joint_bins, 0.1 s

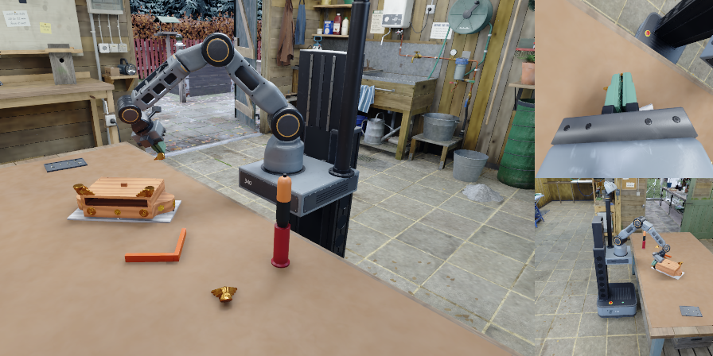R joints 36 38 92 -25 77 114, 360 -317 148, -56 -10 -82, -57 76 29, 3. Torso joints 458. Base. Camera 922 815 549, -64 -66 -39, -73 69 3

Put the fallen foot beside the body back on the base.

127 125 128 133 126 102 1 128 128 128 128
